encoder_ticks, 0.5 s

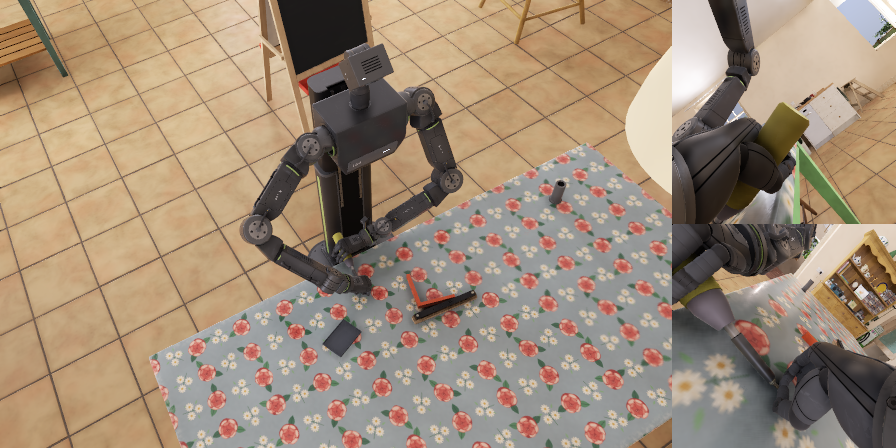R joints 52 64 -94 100 116 -31 -77, 390 -208 760, 2 11 -99, 14 98 11, 0, tips 14 34 89, 16 42 90, 5 38 53, -9 36 47, -19 35 43. L joints 33 12 -98 91 -36 3 72, 218 -222 778, -9 -65 -75, -1 76 -65, 0, tips 14 -39 99, 18 -43 105, 5 -35 100, -10 -38 103, -22 -43 91. Torso joints 735. Base. Camera 1294 -691 2513, -55 25 -80, 49 87 -6
2645,2771,978,3186,3370,1695,1175,0,14,34,89,16,42,90,5,38,53,-9,36,47,-19,35,43,2424,2182,936,3085,1638,2084,2869,0,14,-39,99,18,-43,105,5,-35,100,-10,-38,103,-22,-43,91,735,0,0,2048

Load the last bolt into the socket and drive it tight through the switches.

2637,2766,978,3175,3374,1697,1165,0,15,38,88,17,37,89,5,38,53,-9,36,47,-18,35,43,2433,2179,935,3080,1643,2087,2873,0,20,-63,85,16,-17,91,4,-33,99,-10,-38,103,-22,-43,91,735,0,0,2048
